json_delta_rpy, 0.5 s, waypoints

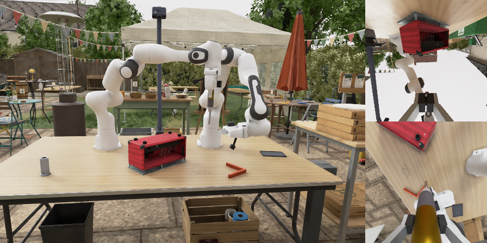R 406 264 1158, -1 -2 -100, -91 40 0, 34. L 412 325 948, -9 -99 -10, 99 -9 7, 2. Camera 1767 -81 1281, -97 14 -19, 13 99 2

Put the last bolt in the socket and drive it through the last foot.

{"right": {"position": {"x": -1.2, "y": -0.1, "z": 1.6}, "rotation": {"roll": 0.2, "pitch": 0.3, "yaw": -0.4}, "grip": 0.30}, "left": {"position": {"x": -4.7, "y": -49.7, "z": 8.0}, "rotation": {"roll": -2.2, "pitch": 4.3, "yaw": 0.6}, "grip": 0.07}}
